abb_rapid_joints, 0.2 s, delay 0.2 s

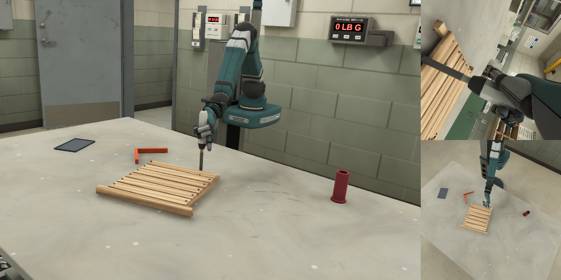R joints 74 36 104 -35 -74, 227 -683 149, -36 -86 -37, 91 -40 5, 0, tips 65 96 79, 21 32 70, 5 34 59. Torso joints 508. Base. Camera 977 -1580 501, -57 77 -29, 79 60 6
MoveAbsJ [74.0,35.9,104.4,-35.1,-74.0], vmax, fine, tool0;
g_MoveTo 0.0;
Set_thumb [65.4,95.8,78.8];
Set_index [21.5,32.4,70.1];
Set_middle [5.4,33.9,59.2];
Set_torso [507.7];
Set_base [0.0,0.0,0.0];

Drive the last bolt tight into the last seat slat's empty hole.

MoveAbsJ [74.0,36.2,103.5,-34.4,-73.8], vmax, fine, tool0;
Set_thumb [64.2,95.6,80.4];
Set_index [21.5,34.7,62.9];
Set_middle [5.3,38.4,54.7];
